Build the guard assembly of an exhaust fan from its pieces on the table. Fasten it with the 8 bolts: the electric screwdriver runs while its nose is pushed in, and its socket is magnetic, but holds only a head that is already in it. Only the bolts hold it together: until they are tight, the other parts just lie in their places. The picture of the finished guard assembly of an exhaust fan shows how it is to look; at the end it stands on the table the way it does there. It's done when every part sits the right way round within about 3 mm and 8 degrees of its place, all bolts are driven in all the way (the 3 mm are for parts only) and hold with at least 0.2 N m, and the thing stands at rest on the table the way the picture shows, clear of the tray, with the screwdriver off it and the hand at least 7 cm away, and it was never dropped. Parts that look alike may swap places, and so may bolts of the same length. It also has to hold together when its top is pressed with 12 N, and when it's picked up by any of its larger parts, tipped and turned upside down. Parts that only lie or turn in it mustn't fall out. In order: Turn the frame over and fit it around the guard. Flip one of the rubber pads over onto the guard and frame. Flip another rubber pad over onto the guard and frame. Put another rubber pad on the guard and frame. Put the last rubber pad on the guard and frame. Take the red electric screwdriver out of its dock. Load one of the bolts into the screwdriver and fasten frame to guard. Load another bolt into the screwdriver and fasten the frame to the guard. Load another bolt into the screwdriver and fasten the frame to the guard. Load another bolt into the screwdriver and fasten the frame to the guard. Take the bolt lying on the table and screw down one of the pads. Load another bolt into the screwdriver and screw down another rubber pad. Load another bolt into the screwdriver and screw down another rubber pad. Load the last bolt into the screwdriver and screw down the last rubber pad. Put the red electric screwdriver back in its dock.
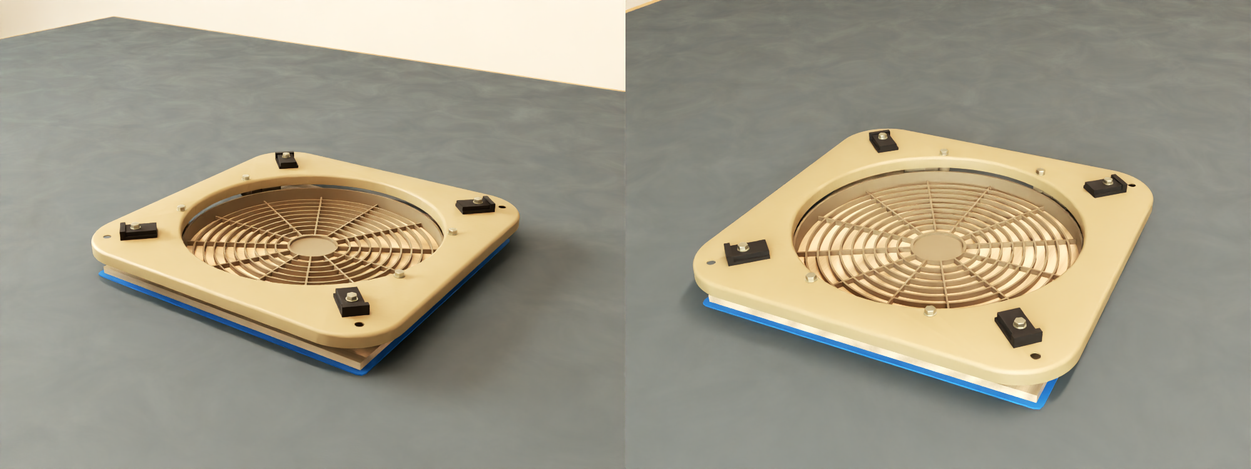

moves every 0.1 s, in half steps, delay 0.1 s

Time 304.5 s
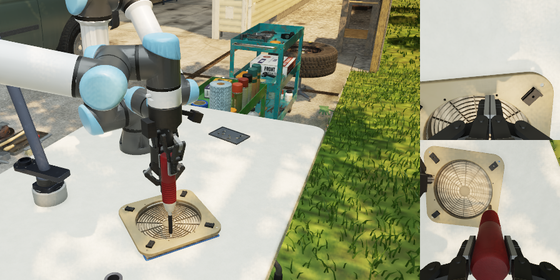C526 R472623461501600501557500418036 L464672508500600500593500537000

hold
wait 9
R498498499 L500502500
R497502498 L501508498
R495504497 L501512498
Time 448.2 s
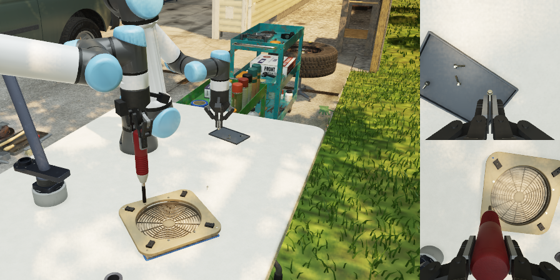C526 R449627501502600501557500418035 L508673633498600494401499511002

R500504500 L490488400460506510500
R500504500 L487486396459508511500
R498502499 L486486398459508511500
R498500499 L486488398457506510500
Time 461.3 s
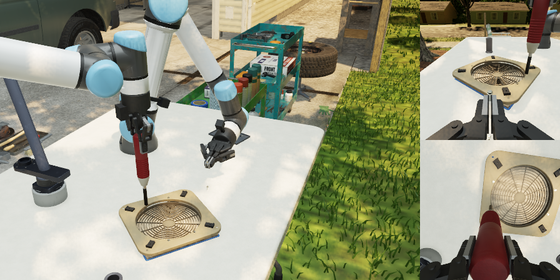C526 R449630501502600501557500418035 L497662534461518410408500540002

hold
hold
hold
hold
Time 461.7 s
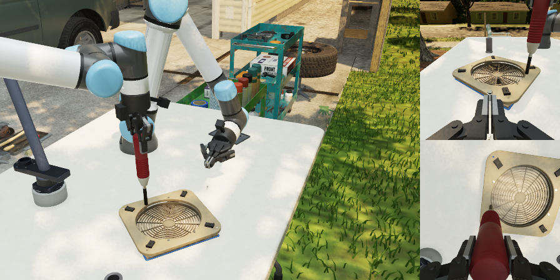C526 R449630501502600501557500418035 L497662534461518410408500540002

hold
hold
hold
hold
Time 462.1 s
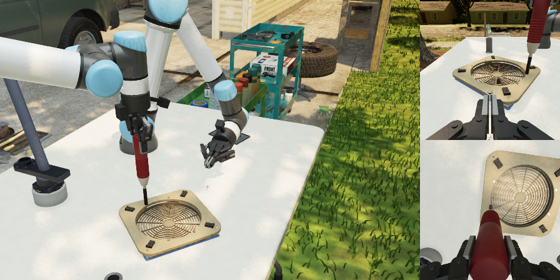C526 R449630501502600501557500418035 L497662534461518410408500540002

hold
hold
hold
hold
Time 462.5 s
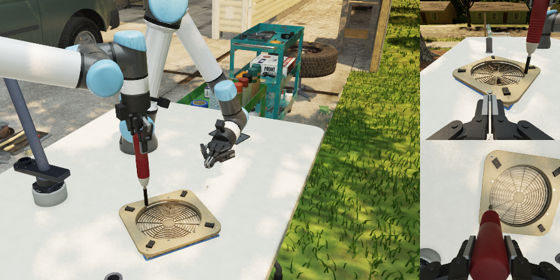C526 R449630501502600500557499418035 L497662534461518410408500540002

hold
hold
hold
hold
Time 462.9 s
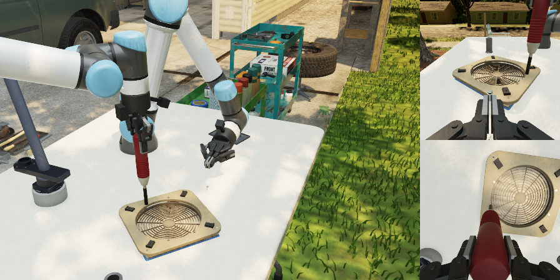C526 R449630501502600501557500418035 L497662534461518410408500540002

hold
hold
hold
hold
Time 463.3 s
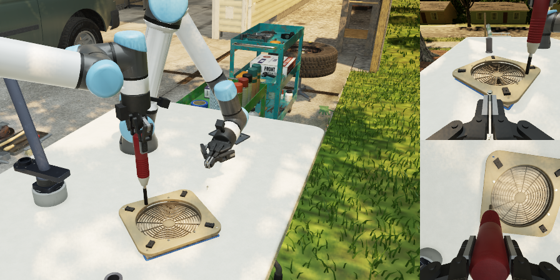C526 R449630501502600501557500418035 L497662534461518410408500540002

hold
hold
hold
hold
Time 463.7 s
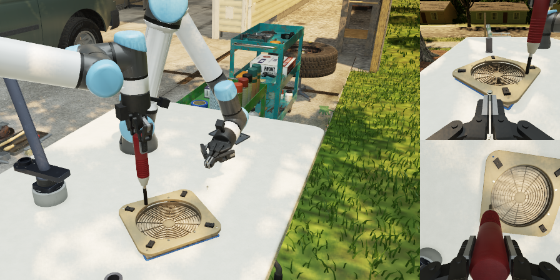C526 R449630501502600501557500418035 L497662534461518410408500540002

hold
hold
hold
hold
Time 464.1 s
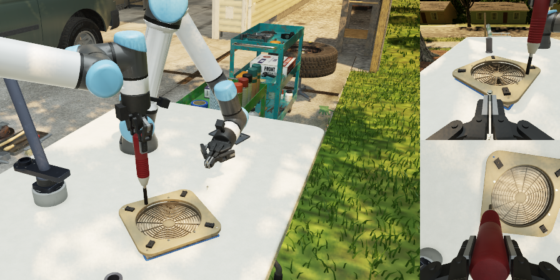C526 R449630501502600501557500418035 L497662534461518410408500540002

hold
hold
hold
hold
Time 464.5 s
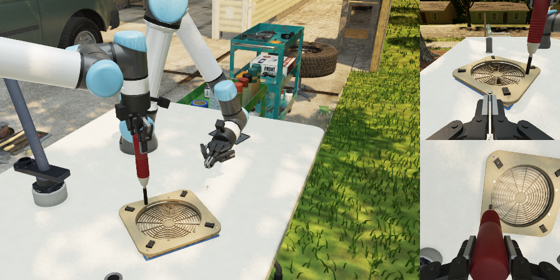C526 R449630501501600501557500418035 L497662534461518410408500540002

hold
hold
hold
hold
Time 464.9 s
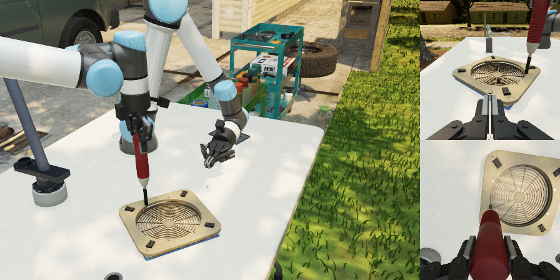C526 R449630501502600499557498418035 L497662534461518410408500540002

hold
hold
hold
hold
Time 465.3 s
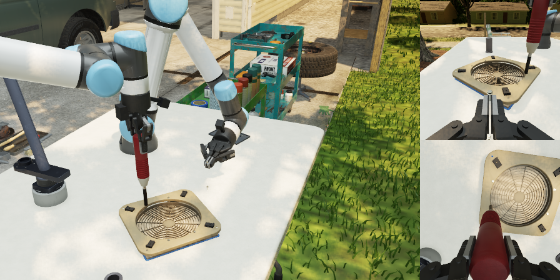C526 R449630501502600500557499418035 L497662534461518410408500540002

hold
hold
hold
hold
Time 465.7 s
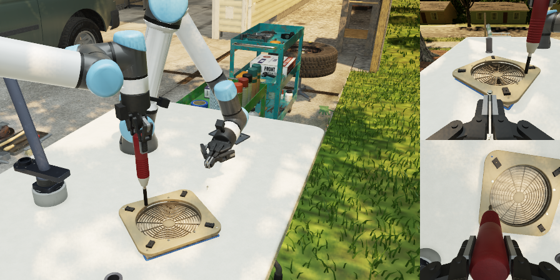C526 R449630501502600500557498418035 L497662534461518410408500540002

hold
hold
hold
hold
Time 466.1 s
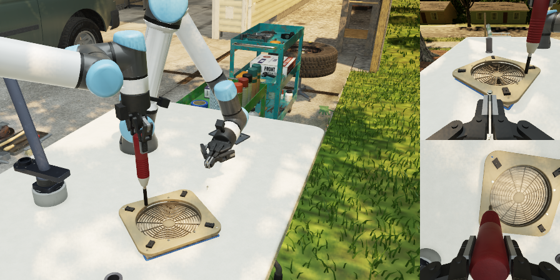C526 R449630501502600500557499418035 L497662534461518410408500540002

hold
hold
hold
hold
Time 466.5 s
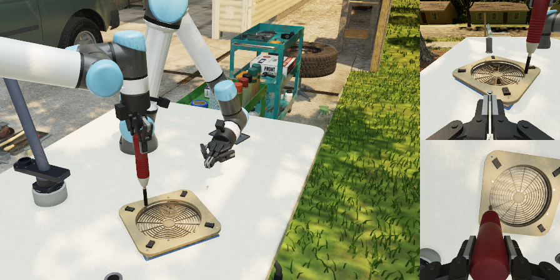C526 R449630501502600500557498418035 L497662534461518410408500540002

hold
hold
hold
hold
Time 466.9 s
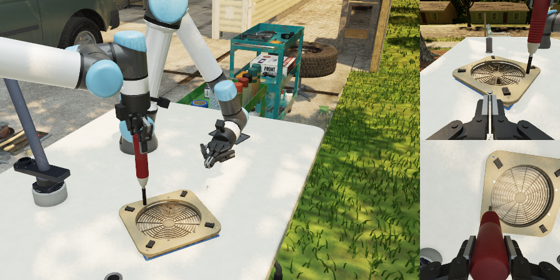C526 R449630501502600501557500418035 L497662534461518410408500540002

hold
hold
hold
hold
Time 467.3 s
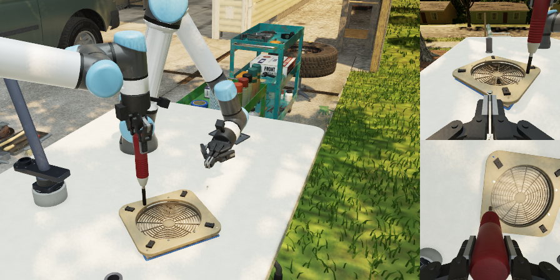C526 R449630501502600501557500418035 L497662534461518410408500540002

hold
hold
hold
R500502500
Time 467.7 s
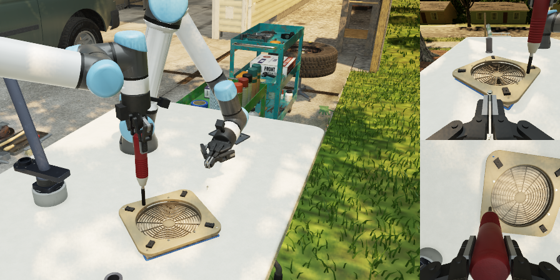C526 R449630501501600501557500418035 L497662534461518410408500540002

R502494501
R500486500
R500478500
R500468500
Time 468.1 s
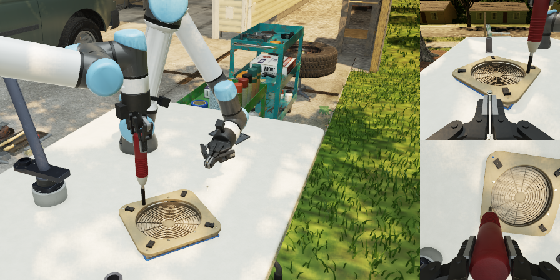C526 R449628501501600501557500418035 L497662534461518410408500540002

R506458506500506500500
R517452514500516500500
R536460525500534500500
R556468534500550500500
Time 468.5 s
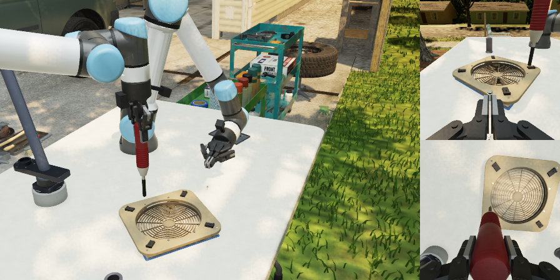C526 R452620503502600501549500413035 L497662534461518410408500540002

R567470540500560500500
R569468544501564498500
R568468546501564498500
R568470543500564500500
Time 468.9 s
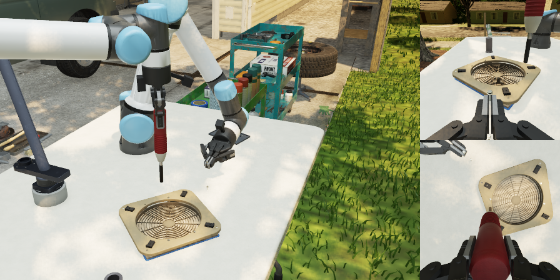C526 R466613512502600499505499400035 L497662534461518410408500540002

R569472541501564498500
R572472543501566498500
R572468543500566500500
R568468543498564499500
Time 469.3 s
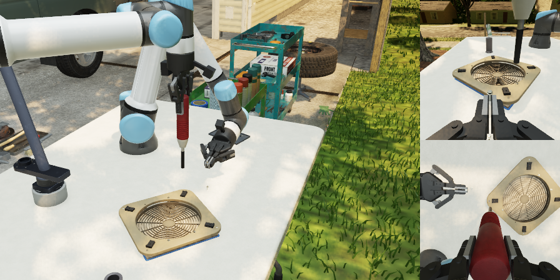C526 R482607522502600498456499410035 L497662534461518410408500540002

R561472539499556497500
R553480532501548498500
R538496522501534498500
R522510515500520500500
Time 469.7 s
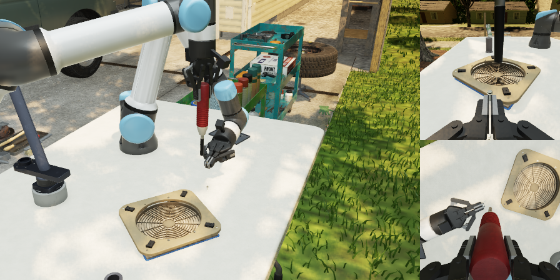C526 R495602530501600497424499435035 L497662534461518410408500540002

R508516507500510500500
R502516501
R501510498
hold
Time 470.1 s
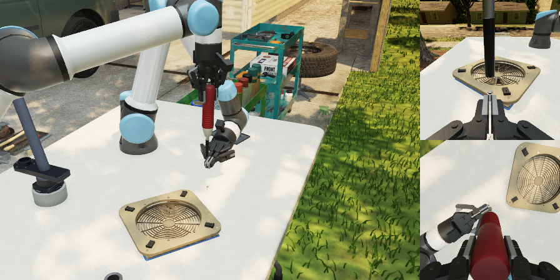C526 R496606531501600497420499440035 L497662534461518410408500540002

R500498500
hold
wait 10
R500498500
R499504502
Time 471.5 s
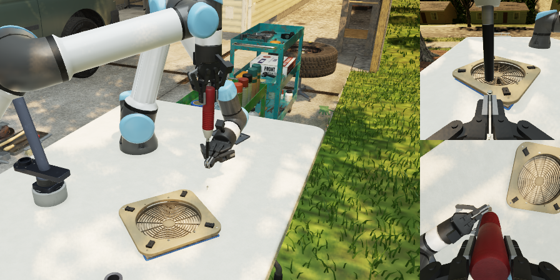C526 R496606531501600497420499440035 L497662534461518410408500540002

R501510503
R501512503
R499510502 L500498500
R499506502
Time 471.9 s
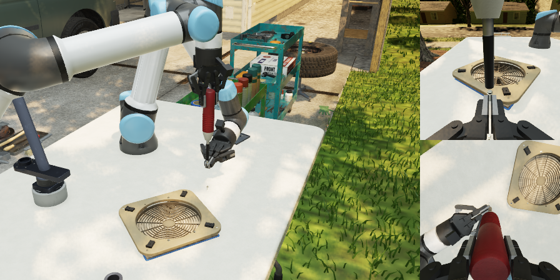C526 R496609532501600497420499440035 L497662534461518410408500540002

R500502500
hold
R500500500
R501500503
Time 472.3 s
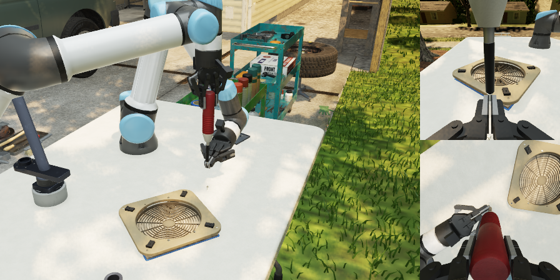C526 R496610532501600497420499440035 L497662534461518410408500540002

R499502502
R498500499
R498500496
R502500497
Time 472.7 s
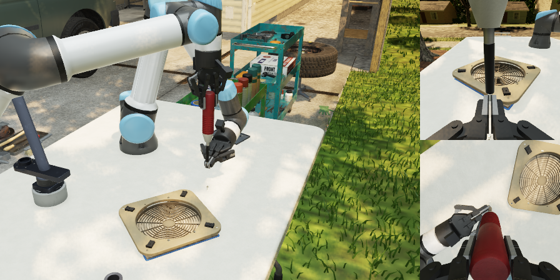C526 R496610532502600497420500440035 L497662534461518410408500540002

R505500498
R505502503500496500500
R502502504498486499500
R499502506501472498500
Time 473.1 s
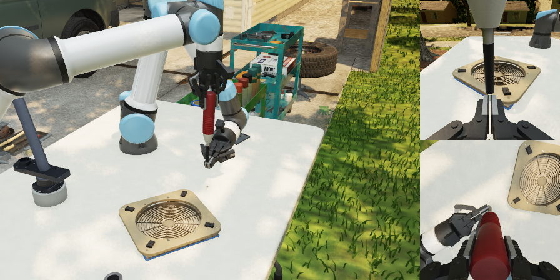C526 R497610532501600497423499436035 L497662534461518410408500540002

R498502503501462498500
R498500503501456498500 L500498500497500501500
R500502500502452501500
R502502501502450501500
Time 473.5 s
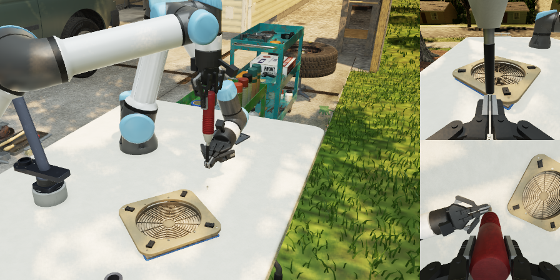C526 R497610532502600497448499415035 L497662534461517410408500540002

R502502501502450501500
R502500501502450501500
R502500501502452501500
R499502502500452500500
